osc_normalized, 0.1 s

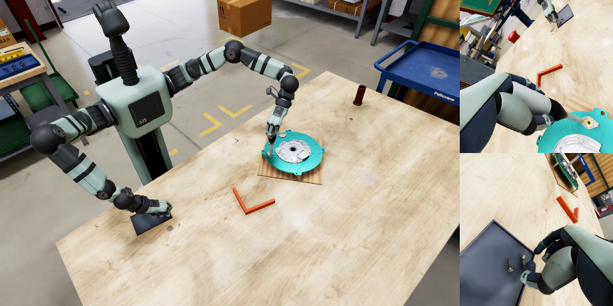R 454 -188 26, 0 -1 -100, 35 94 -1, 7, tips 15 25 90, 15 54 92, 5 37 62, -8 34 55. L 548 327 192, -2 -3 -100, -31 95 -3, 27, tips 11 -19 104, 21 -59 105, 6 -59 106, -9 -37 47. Base. Camera 1124 -329 983, -56 41 -72, 65 75 -7

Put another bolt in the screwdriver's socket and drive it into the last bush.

[0.000, 0.000, 0.000, 0.000, 0.000, 0.000, 0.81, 0.000, 0.000, 0.000, 0.000, 0.000, 0.000, 0.000, 0.000, 0.000, 0.000, 0.000, 0.000, 0.001, 0.002, 0.029, 0.000, 0.000, 0.000, 0.71, 0.000, 0.007, 0.006, 0.000, 0.000, 0.000, 0.000, 0.000, 0.000, 0.000, 0.000, 0.000, 0.000, 0.000, 0.000]
